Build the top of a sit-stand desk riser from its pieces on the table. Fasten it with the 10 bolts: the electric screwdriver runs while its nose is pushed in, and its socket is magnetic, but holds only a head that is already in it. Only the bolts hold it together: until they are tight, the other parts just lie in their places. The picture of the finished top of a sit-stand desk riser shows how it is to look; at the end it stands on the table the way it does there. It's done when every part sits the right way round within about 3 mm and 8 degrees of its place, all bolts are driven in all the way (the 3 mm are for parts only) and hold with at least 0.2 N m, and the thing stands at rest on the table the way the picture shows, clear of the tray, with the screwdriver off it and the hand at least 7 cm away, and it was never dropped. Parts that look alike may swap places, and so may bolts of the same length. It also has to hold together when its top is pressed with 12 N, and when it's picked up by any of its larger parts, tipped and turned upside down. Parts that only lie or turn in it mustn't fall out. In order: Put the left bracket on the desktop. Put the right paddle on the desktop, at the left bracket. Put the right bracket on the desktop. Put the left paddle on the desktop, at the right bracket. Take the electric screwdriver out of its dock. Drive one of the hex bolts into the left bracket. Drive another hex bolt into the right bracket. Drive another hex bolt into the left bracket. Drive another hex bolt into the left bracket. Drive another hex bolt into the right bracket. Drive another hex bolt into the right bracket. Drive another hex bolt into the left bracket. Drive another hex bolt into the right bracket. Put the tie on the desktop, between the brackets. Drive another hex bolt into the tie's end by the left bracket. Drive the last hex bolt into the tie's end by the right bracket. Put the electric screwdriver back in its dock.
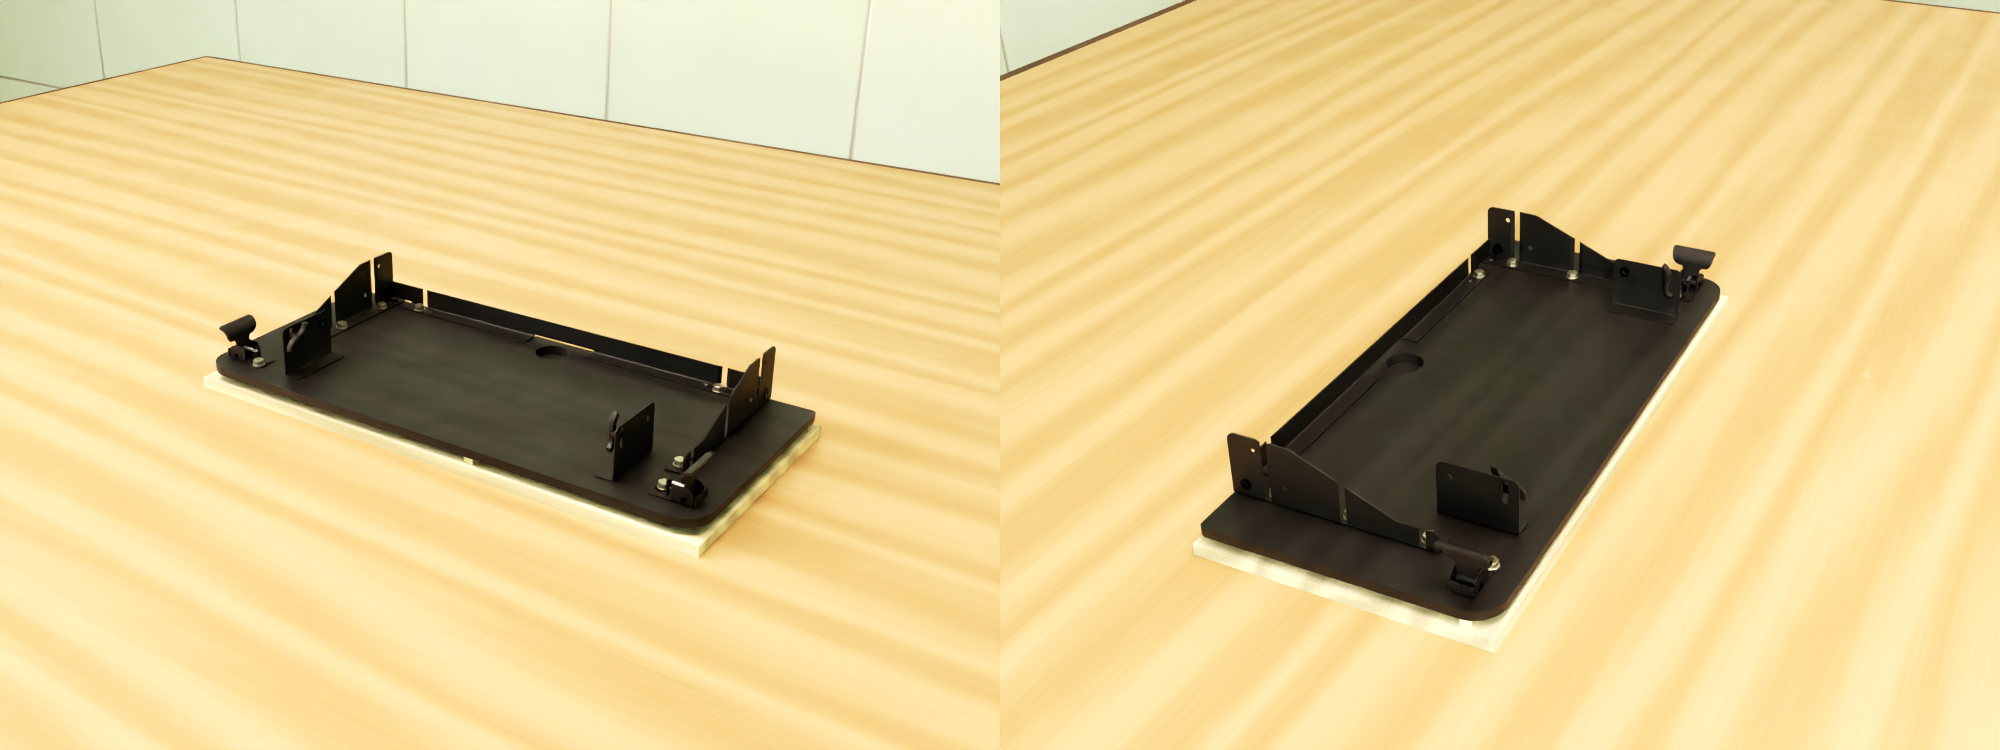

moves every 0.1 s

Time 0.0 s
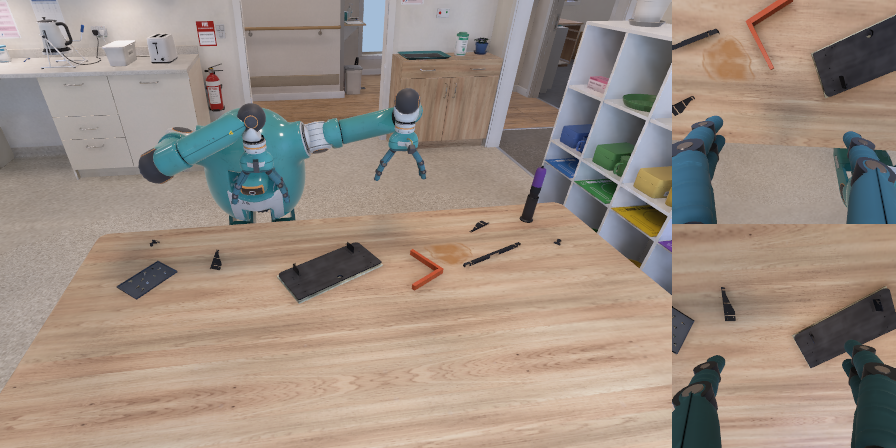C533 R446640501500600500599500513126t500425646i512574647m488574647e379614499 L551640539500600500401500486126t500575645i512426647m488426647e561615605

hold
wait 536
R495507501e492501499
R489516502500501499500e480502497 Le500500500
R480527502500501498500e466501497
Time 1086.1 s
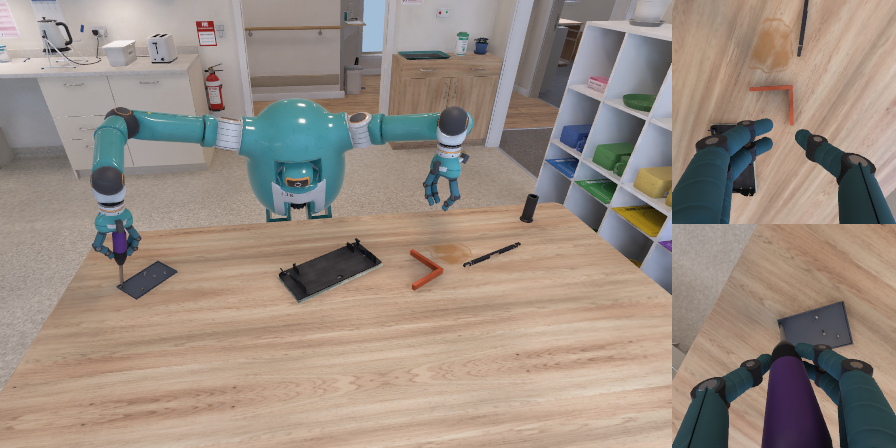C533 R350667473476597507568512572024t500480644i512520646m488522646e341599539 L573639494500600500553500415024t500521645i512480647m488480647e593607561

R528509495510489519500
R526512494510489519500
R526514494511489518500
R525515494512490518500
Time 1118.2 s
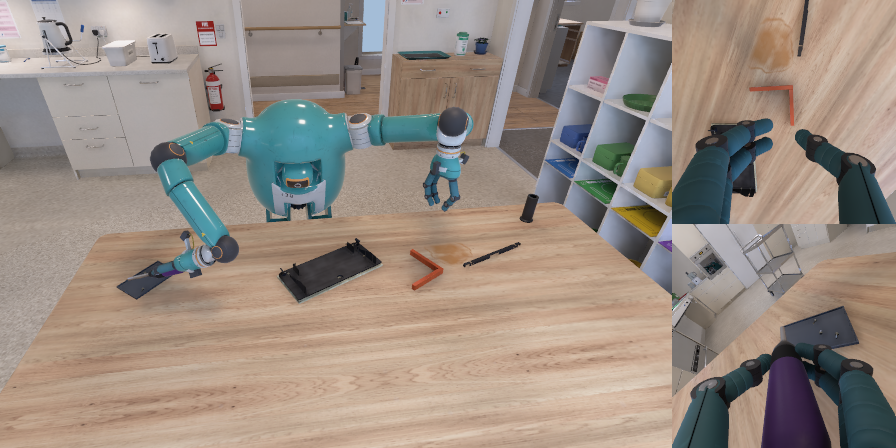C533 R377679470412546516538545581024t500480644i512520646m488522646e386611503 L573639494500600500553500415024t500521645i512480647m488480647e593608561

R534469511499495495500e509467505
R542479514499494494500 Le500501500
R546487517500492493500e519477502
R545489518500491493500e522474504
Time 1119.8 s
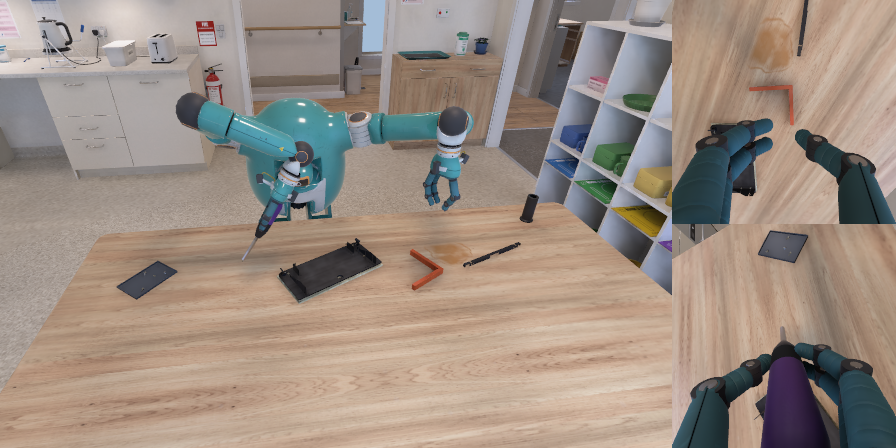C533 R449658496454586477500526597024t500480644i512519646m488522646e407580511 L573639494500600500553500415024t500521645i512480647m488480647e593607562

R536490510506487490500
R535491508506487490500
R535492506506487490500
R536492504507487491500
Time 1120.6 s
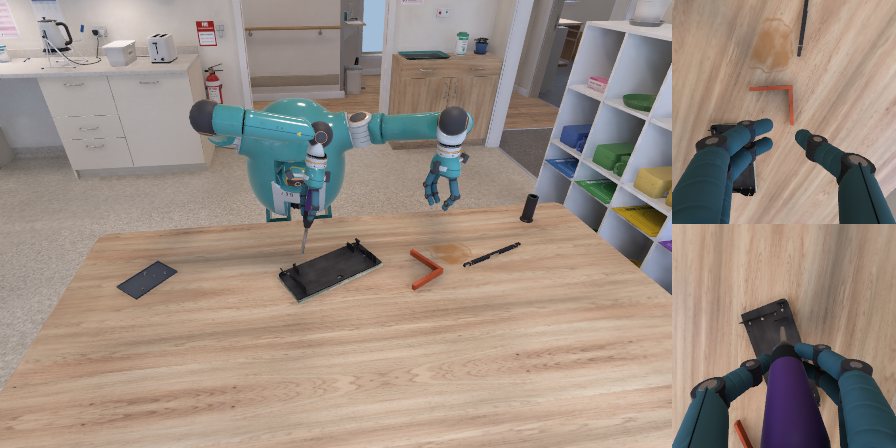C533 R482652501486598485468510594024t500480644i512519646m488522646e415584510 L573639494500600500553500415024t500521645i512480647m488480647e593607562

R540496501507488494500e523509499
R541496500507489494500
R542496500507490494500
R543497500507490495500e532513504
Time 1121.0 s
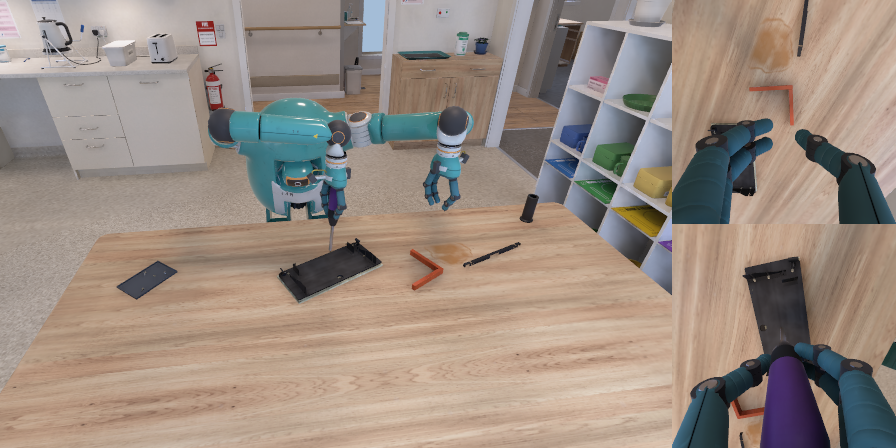C533 R500651501496600495453503588024t500480644i512519646m488522646e427589510 L573639494500600500553500415024t500521645i512480647m488480647e593607562

R544497500507490495500
R545499500507491496500
R544504500506492496500e542516514
R544511501505493497500 Le500499500
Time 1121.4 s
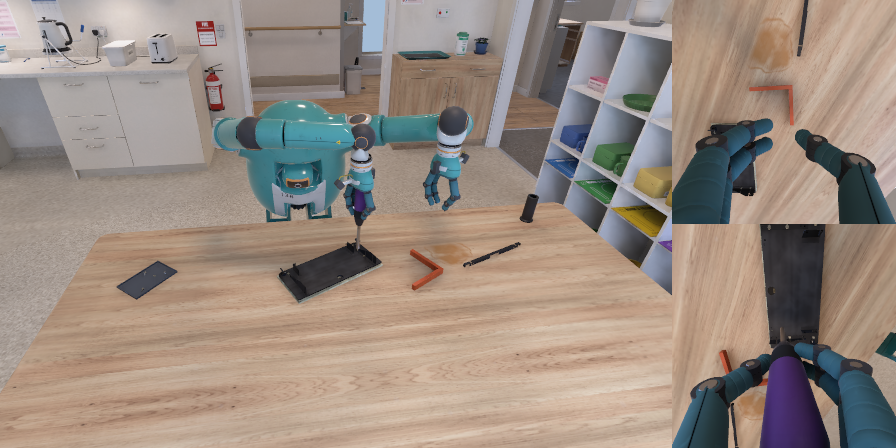C533 R520653502501600505442497581024t500480644i512519646m488522646e444596514 L573640494500600500553500415024t500521645i512480647m488480647e593608561

R534518500503495498500
R518521499501497498500
R504527499501499499500
R500517498
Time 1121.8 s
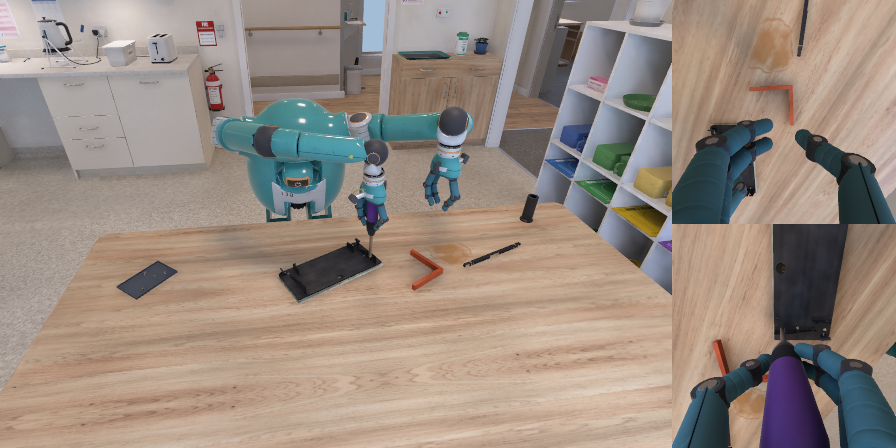C533 R527662502503600508438495579024t500480644i512519646m488522646e454604518 L573639494500600500553500415024t500521645i512480647m488480647e593607561

R500509499
hold
hold
hold
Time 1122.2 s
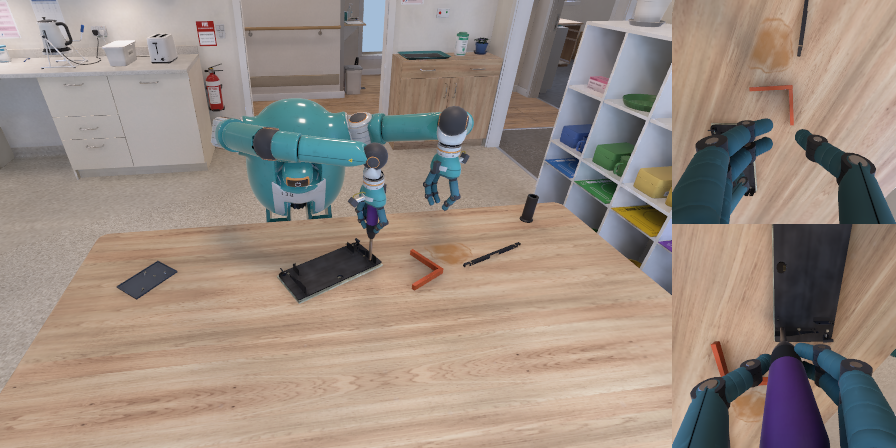C533 R527664502503600508439496579024t500480644i512519646m488522646e453605517 L573639494500600500553500415024t500521645i512480647m488480647e593607562

hold
hold
hold
hold
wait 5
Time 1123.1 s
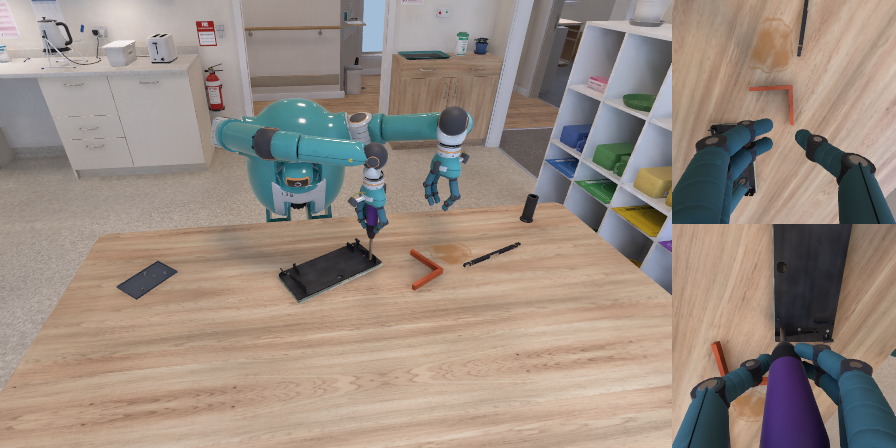C533 R527664502503600508439496579024t500480644i512519646m488522646e453605517 L573639494500600500553500415024t500521645i512480647m488480647e593607561

hold
hold
hold
hold
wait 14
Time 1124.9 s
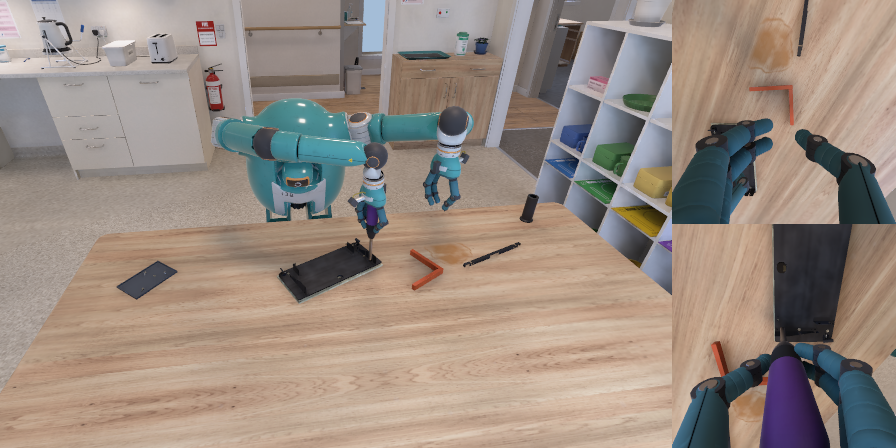C533 R527664502503600508439496579024t500480644i512519646m488522646e453605517 L573639494500600500553500415024t500521645i512480647m488480647e593607561

hold
hold
hold
hold
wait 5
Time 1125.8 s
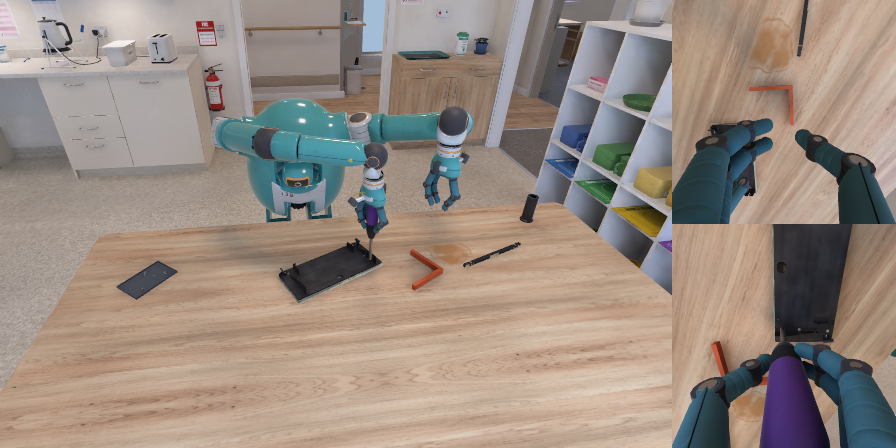C533 R527664502503600508439496579024t500480644i512519646m488522646e453605517 L573639494500600500553500415024t500521645i512480647m488480647e593607561

hold
hold
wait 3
Ri500480491
hold
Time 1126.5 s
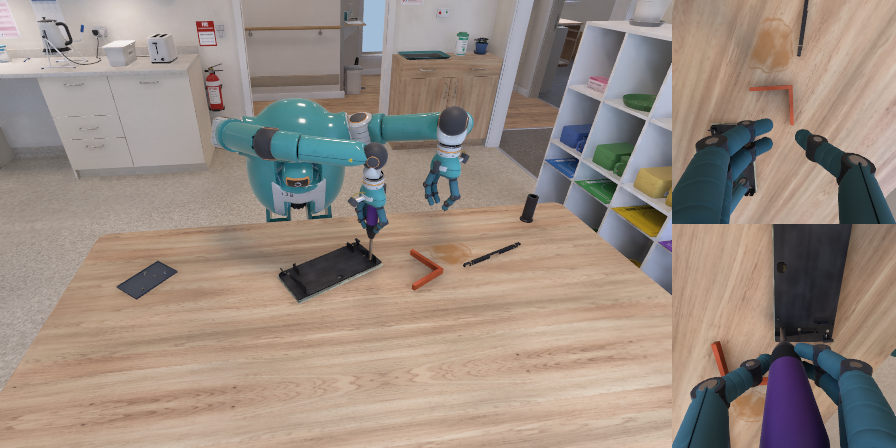C533 R527664502503600508439496579024t500480644i512519646m488522646e453605517 L573639494500600500553500415024t500521645i512480647m488480647e593607561

hold
hold
Ri500480492
hold
hold
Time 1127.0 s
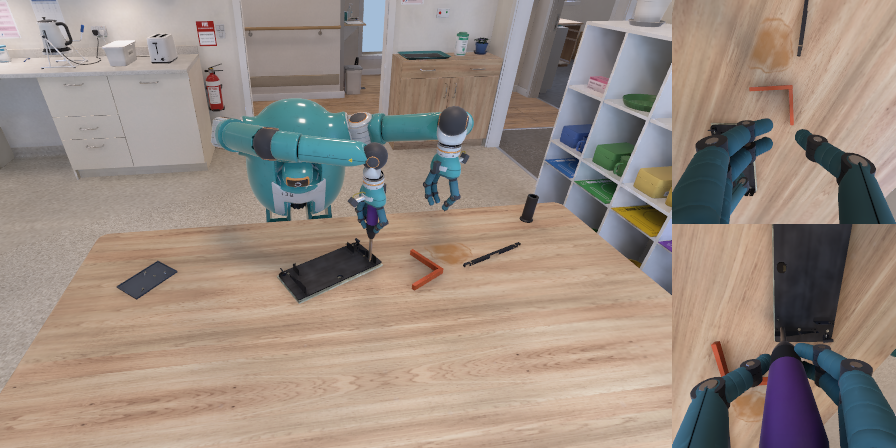C533 R527664502503600508439496579023t500480644i512519646m488522646e453605517 L573639494500600500553500415024t500521645i512480647m488480647e593607561

hold
hold
hold
hold
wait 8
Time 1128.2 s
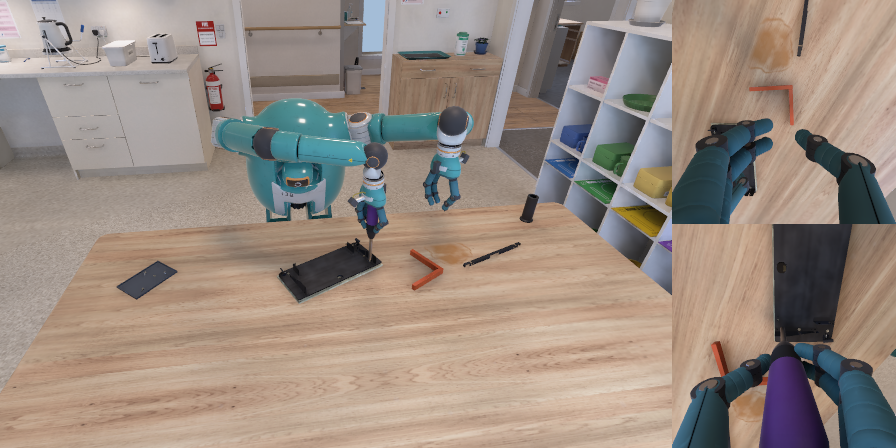C533 R527664502503600508439496579023t500480644i512519646m488522646e453605517 L573639494500600500553500415024t500521645i512480647m488480647e593607561

hold
hold
hold
hold
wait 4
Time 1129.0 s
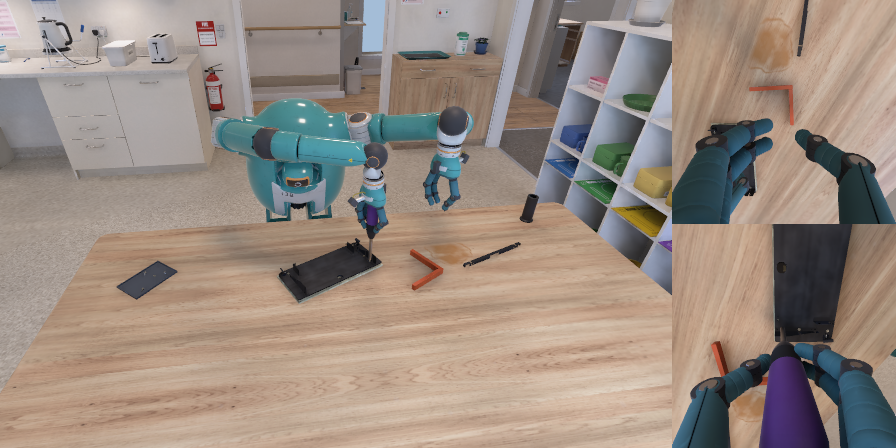C533 R527664502503600508439496579023t500480644i512519646m488522646e453605517 L573639494500600500553500415024t500521645i512480647m488480647e593607561

hold
hold
hold
hold
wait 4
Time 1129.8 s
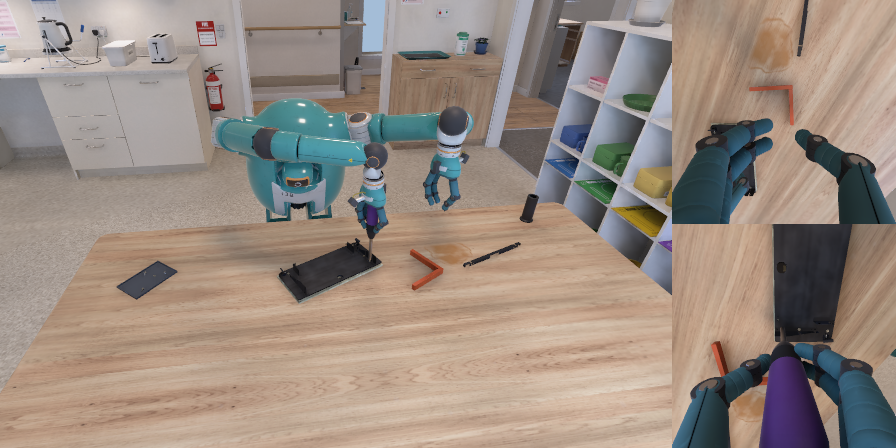C533 R527664502503600508439496579023t500480644i512519646m488522646e453605517 L573639494500600500553500415024t500521645i512480647m488480647e593607561

hold
hold
hold
hold
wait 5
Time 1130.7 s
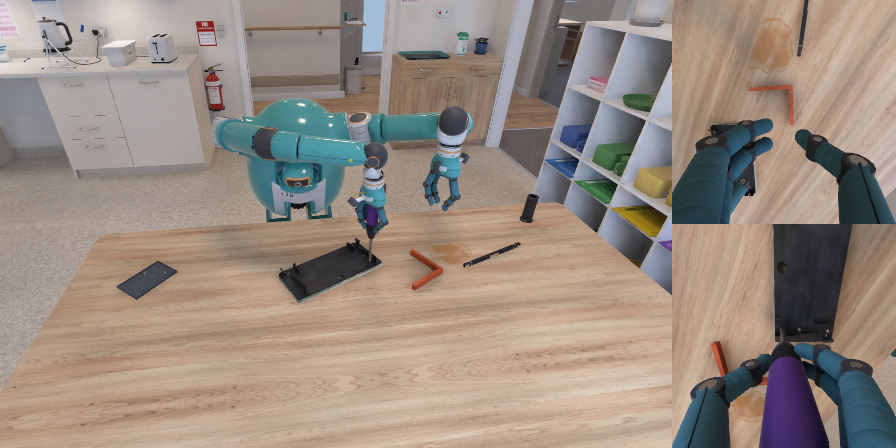C533 R527664502503600508439496579023t500480644i512519646m488522646e453605517 L573639494500600500553500415024t500521645i512480647m488480647e593607561

hold
hold
hold
hold
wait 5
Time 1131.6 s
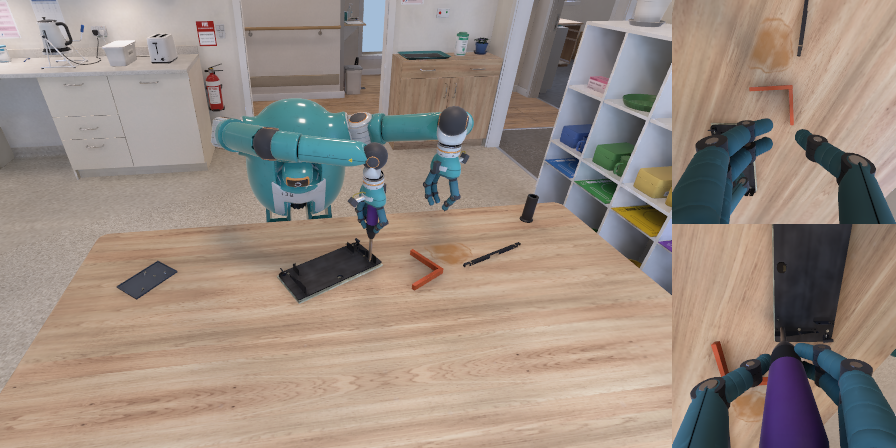C533 R527664502503600508439496579023t500480644i512519646m488522646e453605517 L573639494500600500553500415024t500521645i512480647m488480647e593607561

hold
hold
hold
hold
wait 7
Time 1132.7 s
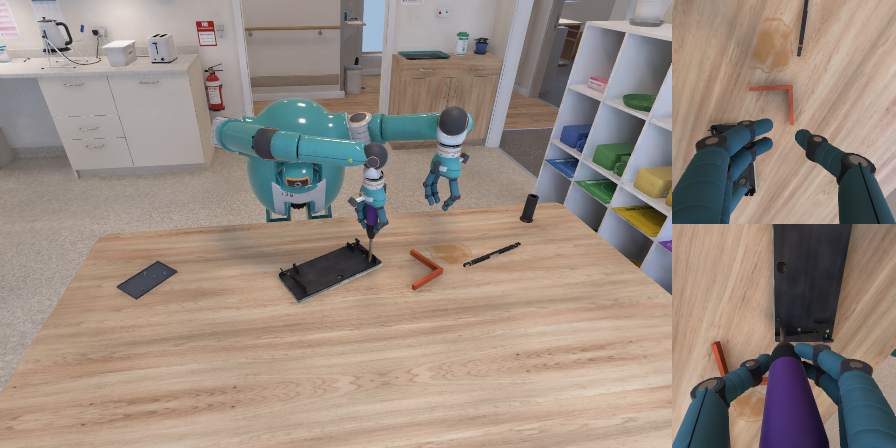C533 R527664502503600508439496579023t500480644i512519646m488522646e453605517 L573639494500600500553500415024t500521645i512480647m488480647e593607561

hold
hold
hold
hold
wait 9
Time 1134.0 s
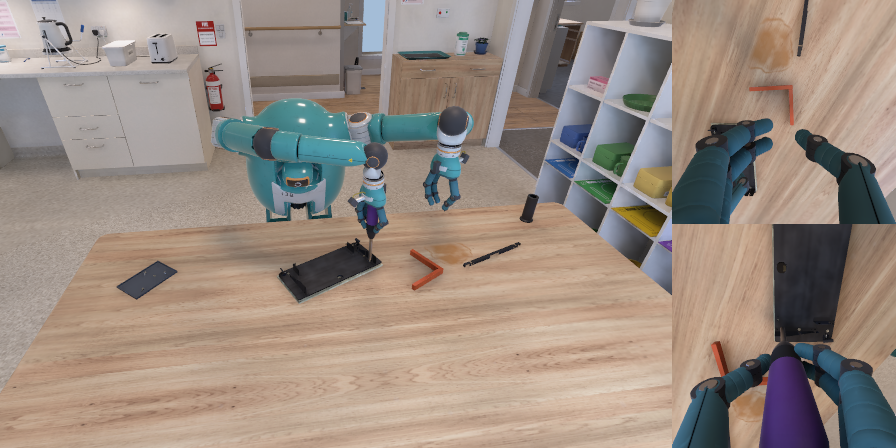C533 R527664502503600508439496579023t500480644i512519646m488522646e453605517 L573639494500600500553500415024t500521645i512480647m488480647e593607561

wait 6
Rm500475490
hold
hold
hold
hold
hold
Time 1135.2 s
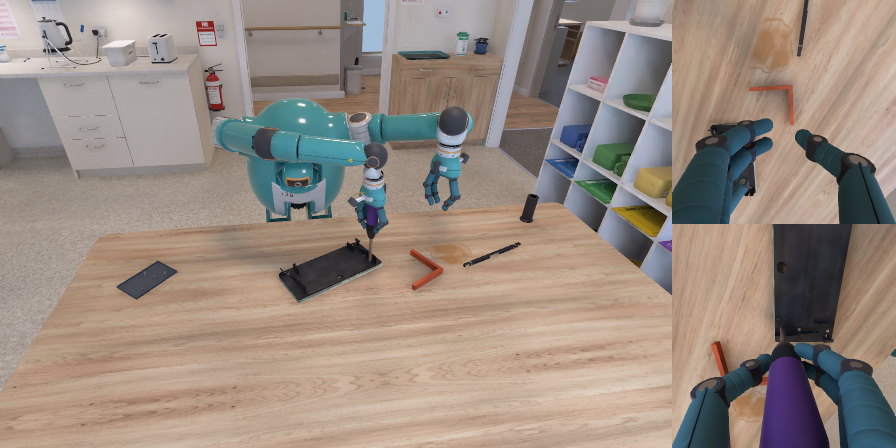C533 R527664502503600508439496579023t500480644i512519646m488522646e453605517 L573639494500600500553500415024t500521645i512480647m488480647e593607561

hold
hold
hold
hold
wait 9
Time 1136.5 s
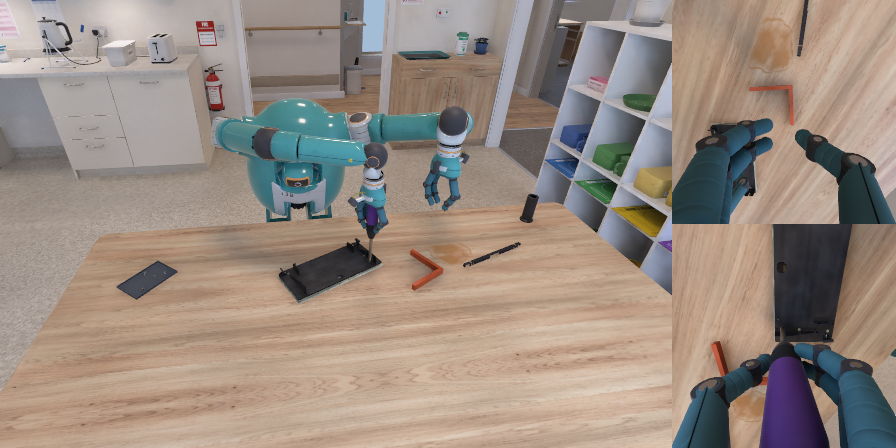C533 R527664502503600508439496579023t500480644i512519646m488522646e453605517 L573639494500600500553500415024t500521645i512480647m488480647e593607561

hold
hold
hold
hold
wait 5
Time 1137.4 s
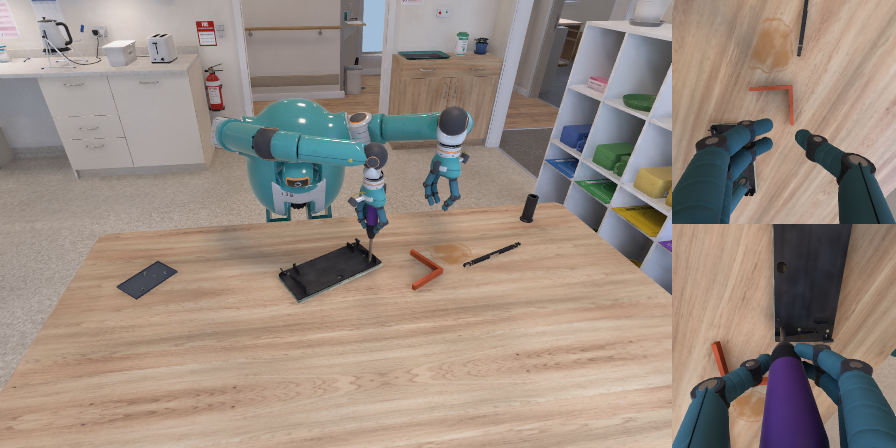C533 R527664502503600508439496579023t500480644i512519646m488522646e453605517 L573639494500600500553500415024t500521645i512480647m488480647e593607561

hold
hold
hold
hold
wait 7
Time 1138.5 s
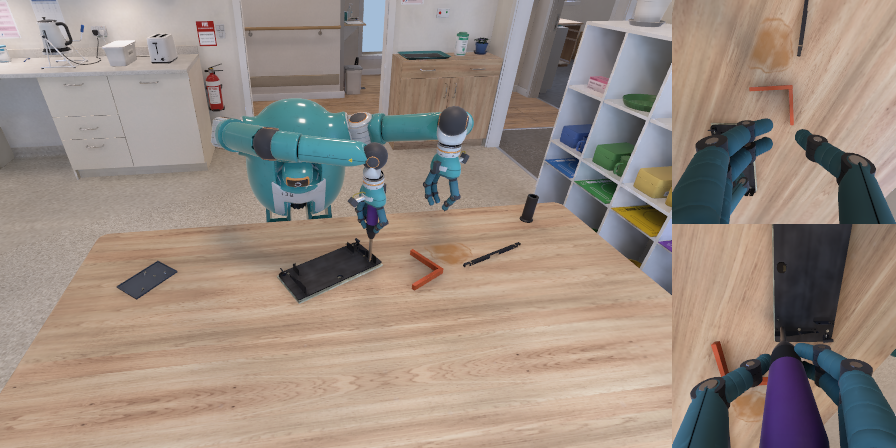C533 R527664502503600508439496579023t500480644i512519646m488522646e453605517 L573639494500600500553500415024t500521645i512480647m488480647e593607561

hold
hold
hold
hold
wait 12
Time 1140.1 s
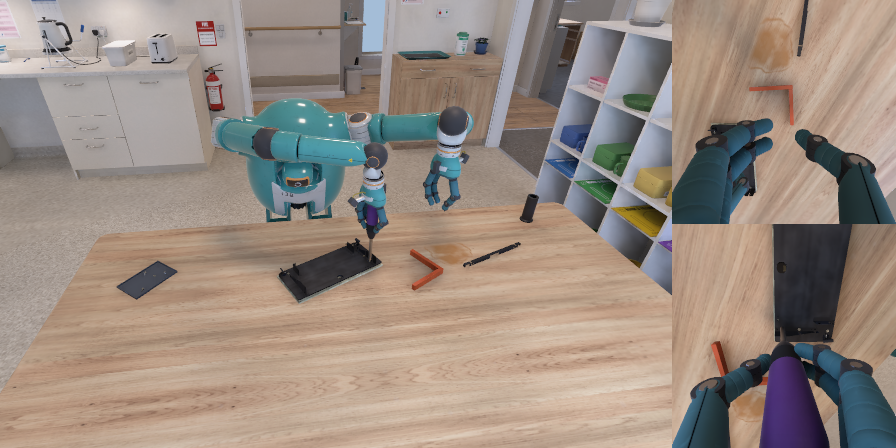C533 R527664502503600508439496579023t500480644i512519646m488522646e453605517 L573639494500600500553500415024t500521645i512480647m488480647e593607561

hold
hold
hold
hold
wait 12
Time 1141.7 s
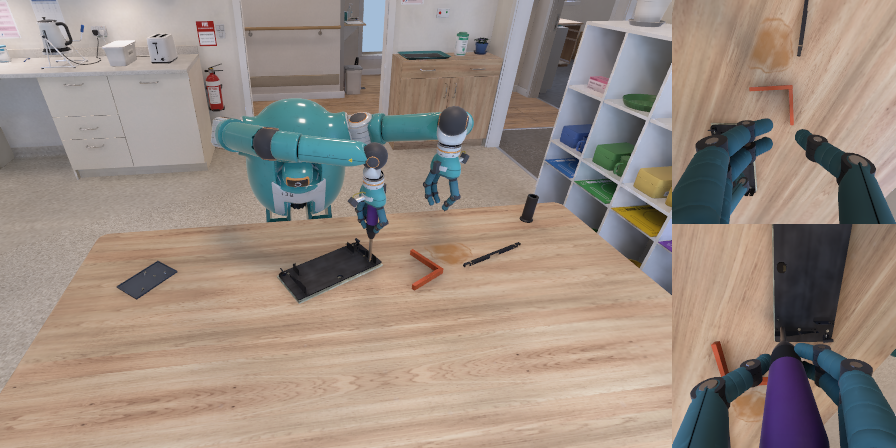C533 R527664502503600508439496579023t500480644i512519646m488522646e453605517 L573639494500600500553500415024t500521645i512480647m488480647e593607561

hold
hold
hold
hold
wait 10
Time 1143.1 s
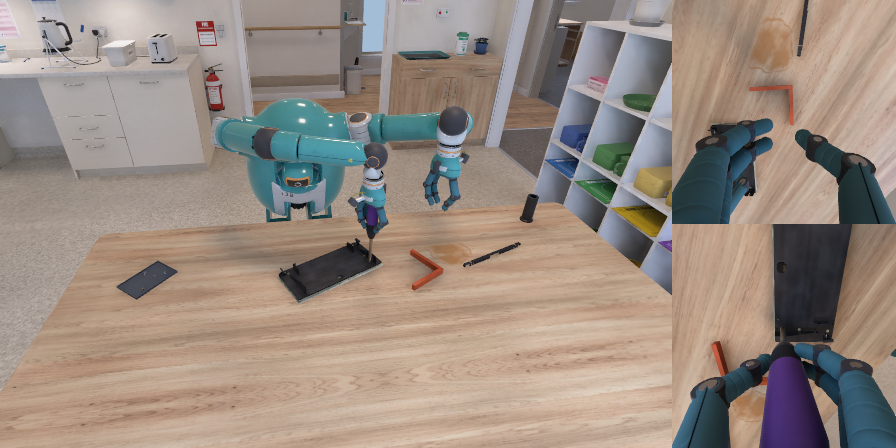C533 R527664502503600508439496579023t500480644i512519646m488522646e453605517 L573639494500600500553500415024t500521645i512480647m488480647e593607561

hold
hold
hold
hold
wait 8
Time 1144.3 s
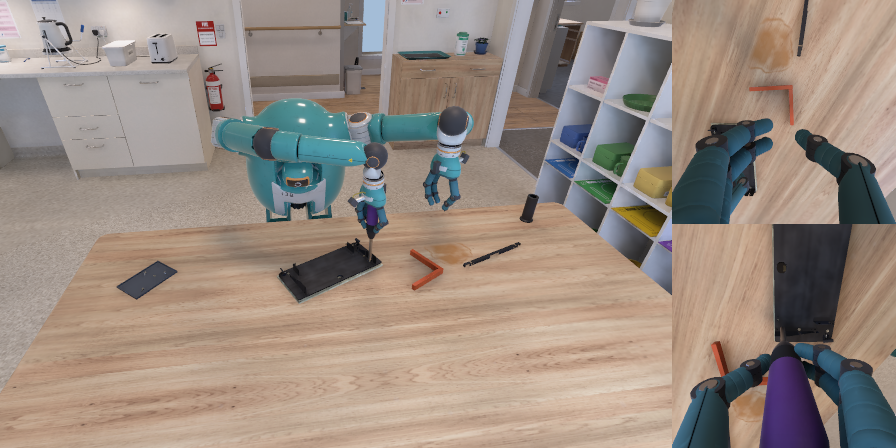C533 R527664502503600508439496579023t500480644i512519646m488522646e453605517 L573639494500600500553500415024t500521645i512480647m488480647e593607561

hold
hold
hold
hold
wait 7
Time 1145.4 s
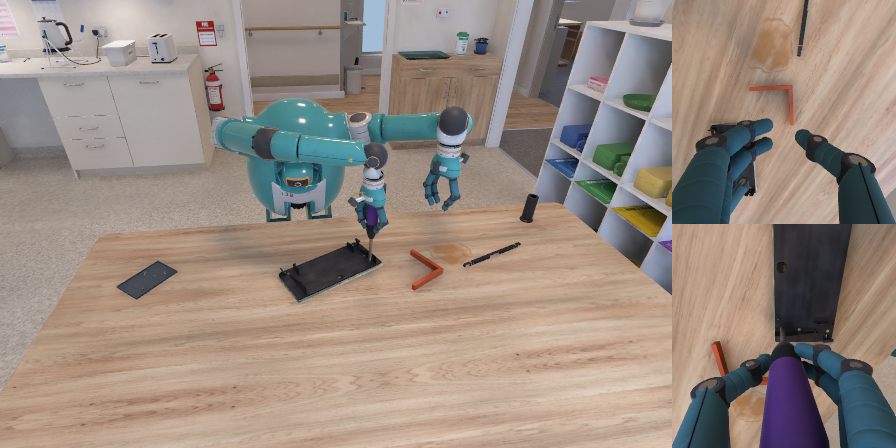C533 R527664502503600508439496579023t500480644i512519646m488522646e453605517 L573639494500600500553500415024t500521645i512480647m488480647e593607561

hold
hold
hold
hold
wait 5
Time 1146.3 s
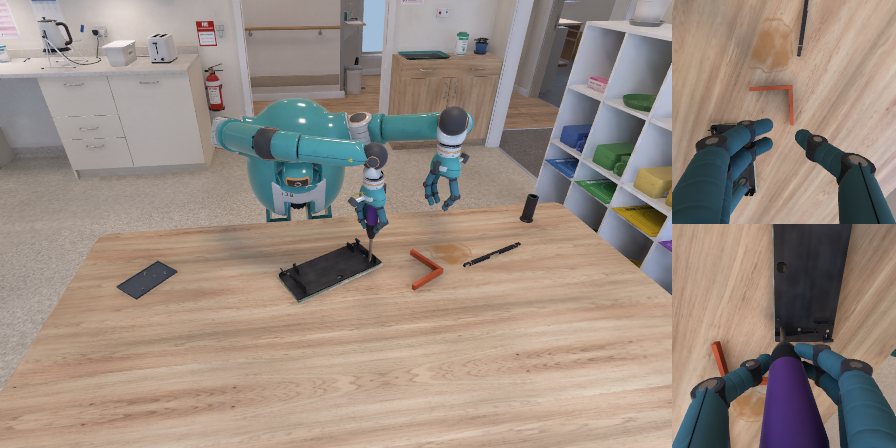C533 R527664502503600508439496579023t500480644i512519646m488522646e453605517 L573639494500600500553500415024t500521645i512480647m488480647e593607561

hold
hold
hold
hold
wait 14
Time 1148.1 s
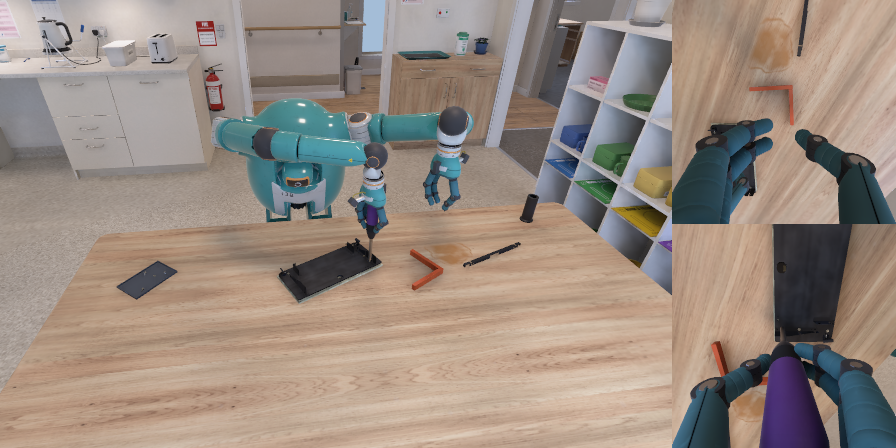C533 R527664502503600508439496579023t500480644i512519646m488522646e453605517 L573639494500600500553500415024t500521645i512480647m488480647e593607561

hold
R500499501
R501500502
R502500503
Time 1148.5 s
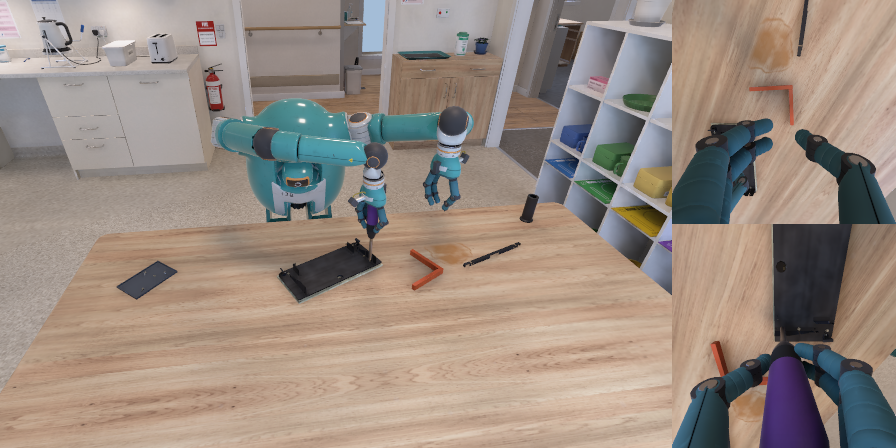C533 R527664502503600508439496579023t500480644i512519646m488522646e453605517 L573639494500600500553500415024t500521645i512480647m488480647e593607561

R502501504
R502501504499500500500
R501502502
R500502500
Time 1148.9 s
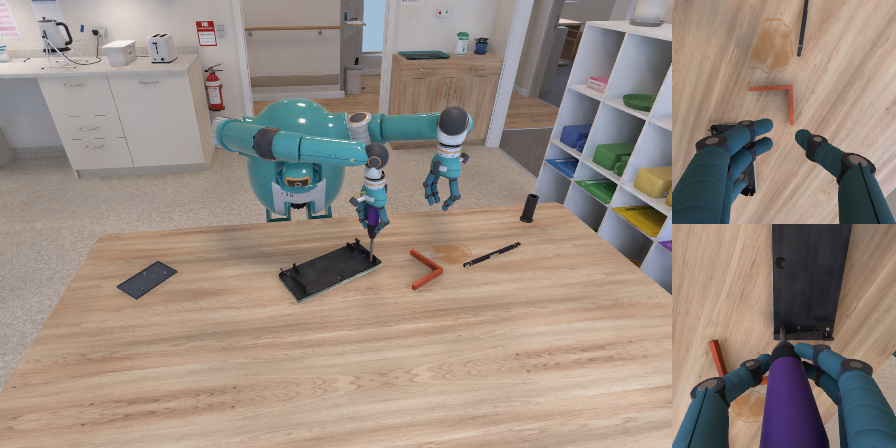C533 R528665503503600507439496579023t500480644i512519646m488522646e454605517 L573639494500600500553500415024t500521645i512480647m488480647e593607561

R500502500
R500502500
R500502500
R499502500
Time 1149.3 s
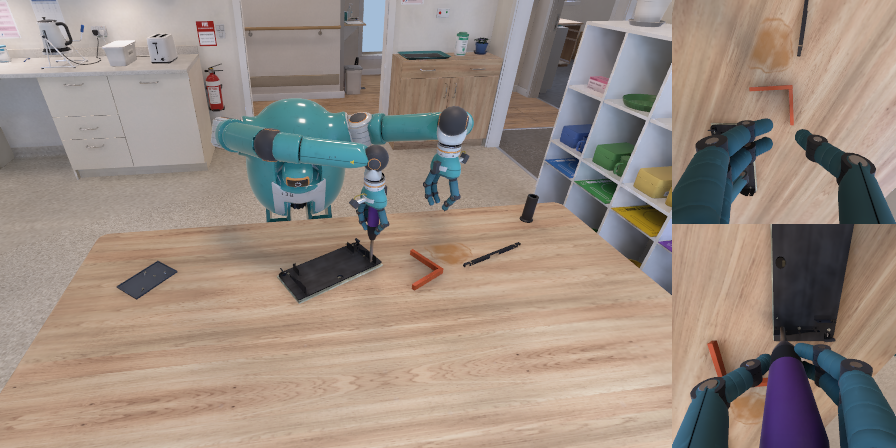C533 R528666503503600507439496579023t500480644i512519646m488522646e454606517 L573639494500600500553500415024t500521645i512480647m488480647e593607561

hold
Rm500475489
R500500500
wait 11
R500498499
Rt500522490i500484494m500479491
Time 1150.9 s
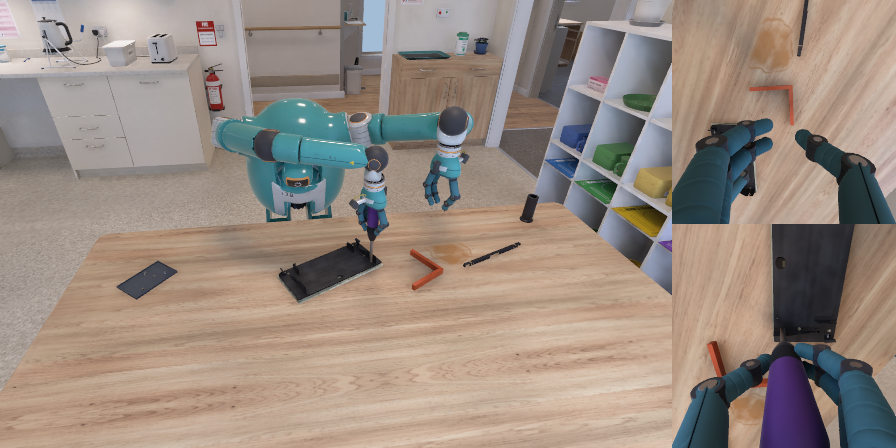C533 R528667503503600507439496579023t500480644i512519646m488522646e454606517 L573639494500600500553500415024t500521645i512480647m488480647e593607561

R500498500t500517494i500489496m500483494
R500499501499500501500t500509497i500494498m500491497
R500499500497500502500t500501500i500499500m500499500
R501499501495500504500t500500499i500501500m500501500
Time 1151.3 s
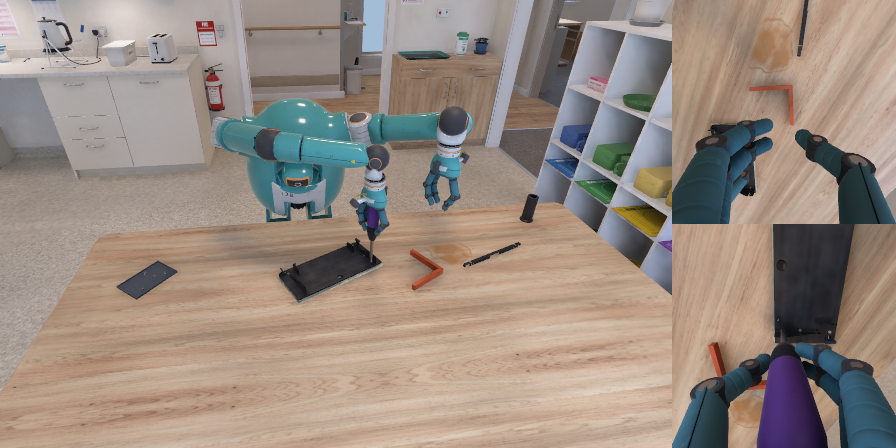C533 R528666503501600504439498579026t500478645i512520646m488523646e454606518 L573639494500600500553500415024t500521645i512480647m488480647e593607561

R501499501494500504500
R501500501495500504500
R500502500
Rt500502500i500498500m500498500
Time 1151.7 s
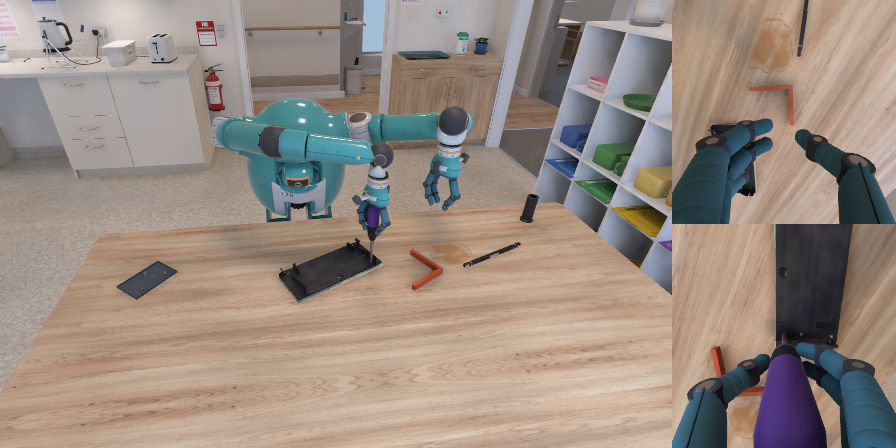C533 R528667503496600498439499579028t500477644i512521646m488524646e457605520 L573639495500600500553500415024t500521645i512480647m488480647e593607561

R499502500t500498501i500500501m500500501
Rt500501501i500498500m500497500
R500502500t500506499i500495499m500495499
hold
Rt500505499i500496499
Rt500503499i500497499m500496499
Rt500501500i500499500m500498500
hold
Rt500501500
Rt500501500i500499500m500498500
hold
Rm500499500
Rt500501500
hold
Ri500499500
Rt500501500
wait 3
Rt500500499
hold
hold
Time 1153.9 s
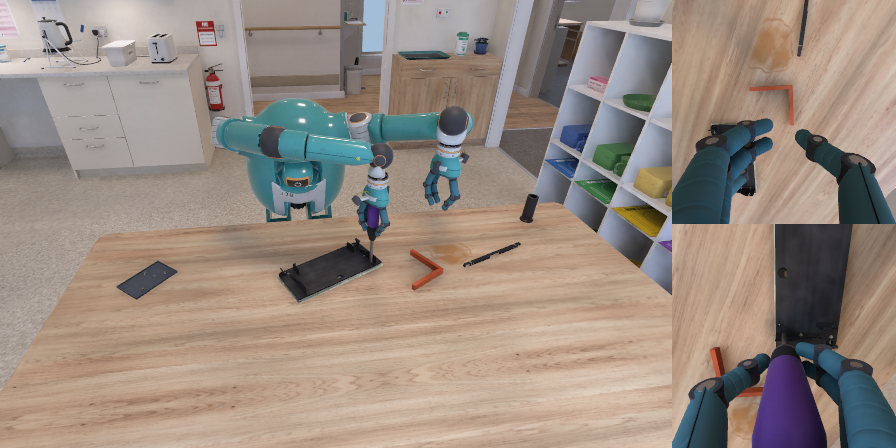C533 R528667503496600498439499579029t500476645i512521647m488524647e457605520 L573639495500600500553500415024t500521645i512480647m488480647e593607561

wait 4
Rt500501501
Ri500500499
Rt500501500i500500499m500499500
Rt500499499i500501500m500501500
Rt500497499i500502500m500503500
Rt500496500i500504501m500504500
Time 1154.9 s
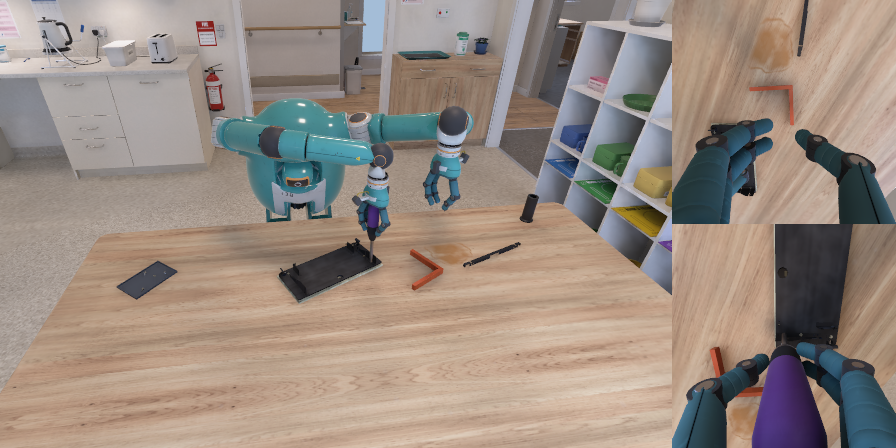C533 R528667503496600498439499579032t500475645i512522646m488526647e457605520 L573639495500600500553500415024t500521645i512480647m488480647e593607561

Rt500495500i500506500m500505500
Rt500488500i500515500m500511499
Ri500513500m500510500
Rm500507500
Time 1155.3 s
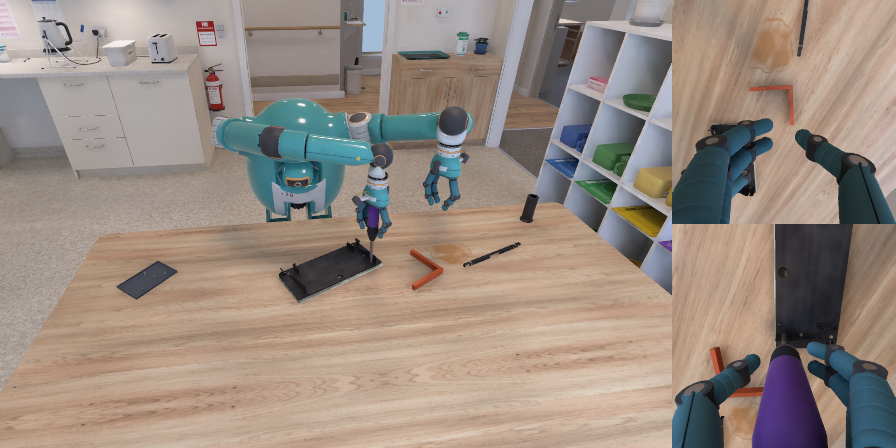C533 R528667503496600498439499579054t500464645i512535647m488535647e457605520 L573639495500600500553500415024t500521645i512480647m488480647e593607561

Rt500497501m500503500
hold
R501501501501500498500
R502501501502500497500t500505500i500495500m500495500
R502501501502500498500t500512500i500488500m500488500
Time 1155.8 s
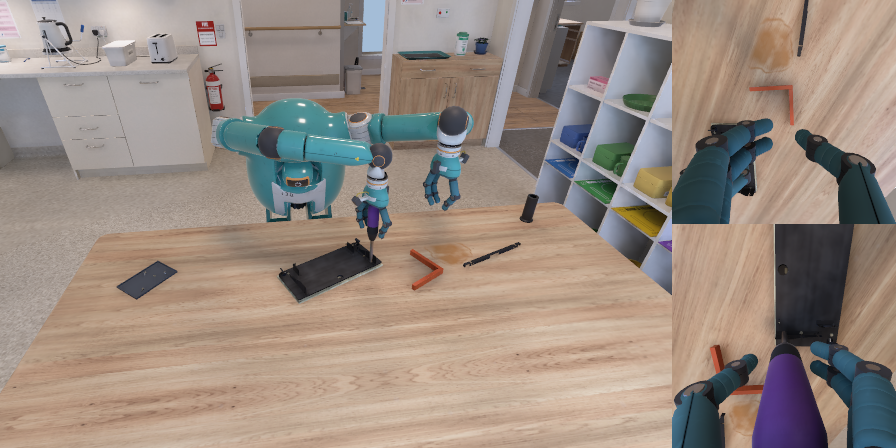C533 R528667504499600500439499579056t500463646i512536647m488536647e456605519 L573639495500600500553500415024t500521645i512480647m488480647e593607561

Rt500503500i500499500m500499500
R500501500t500510498i500492499m500492499
Rt500522492i500483495m500483495
Rt500533486i500473491m500473491
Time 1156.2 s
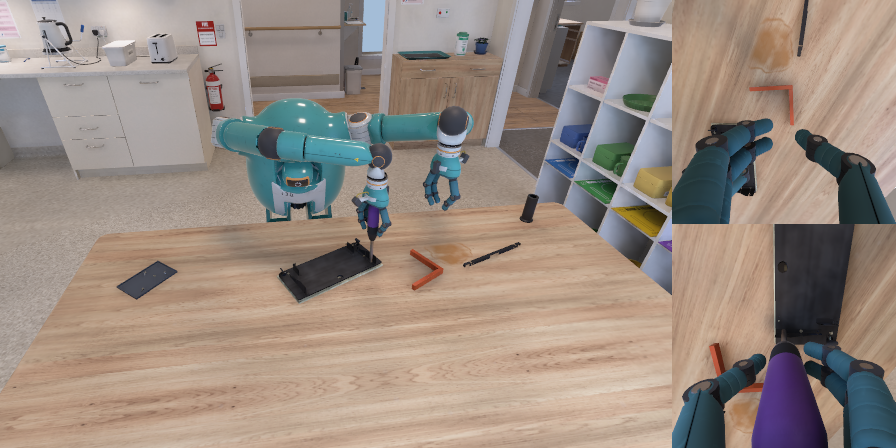C533 R528667504499600501439499579033t500476644i512526646m488526646e456606519 L573639495500600500553500415024t500521645i512480647m488480647e593607561

Rt500529487i500476492m500476492
Rt500522491i500482494m500483495
Rt500516494i500486496m500488497
Rt500524490i500480494m500481494
Rt500526488i500478493m500480493
Rt500527487i500477492m500479492
Rt500528487m500478492
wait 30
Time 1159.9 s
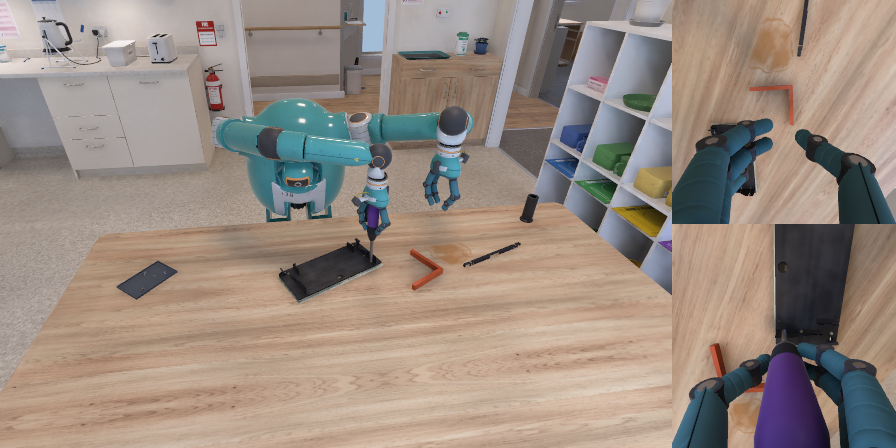C533 R528667504499600500439499579025t500480643i512522645m488521645e456605519 L573639495500600500553500415024t500521645i512480647m488480647e593607561

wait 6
Rm500479492
hold
Ri500477491
hold
hold
hold
hold
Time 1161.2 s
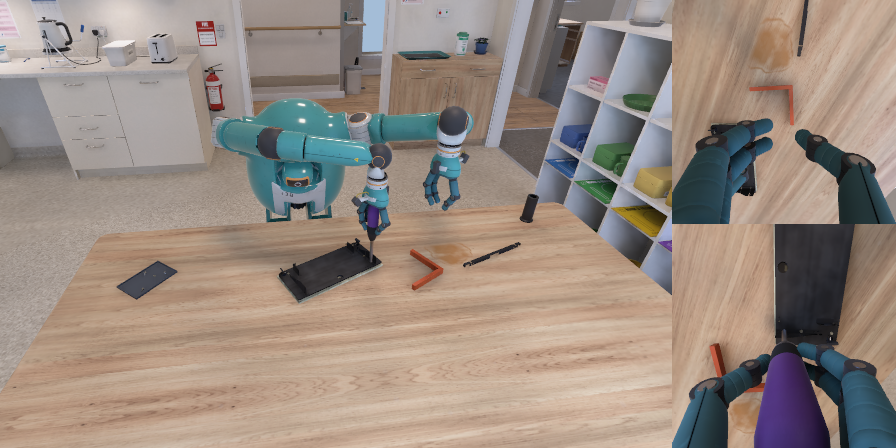C533 R528667504499600500439499579025t500480643i512522645m488521645e456605519 L573639495500600500553500415024t500521645i512480647m488480647e593607561

hold
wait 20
R500502500
R500505500
R500507500
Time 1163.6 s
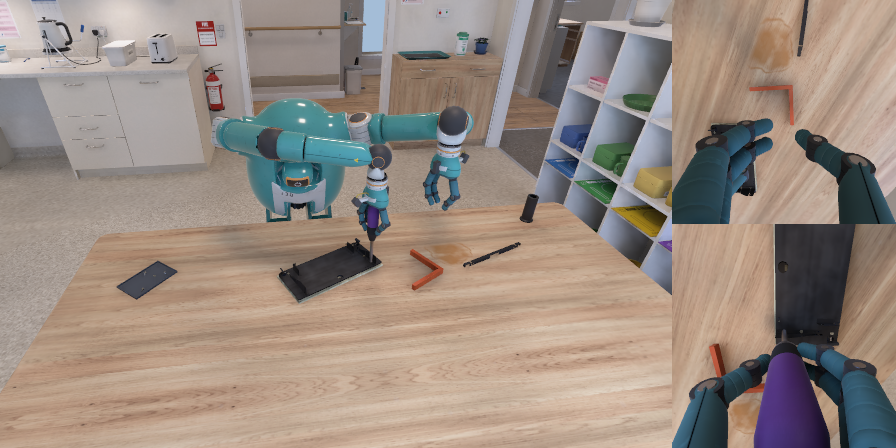C533 R528668504499600500439499579025t500480643i512522645m488521645e456606519 L573639495500600500553500415024t500521645i512480647m488480647e593607561

R500508500
R500509500
R500509501m500479493
R500510500
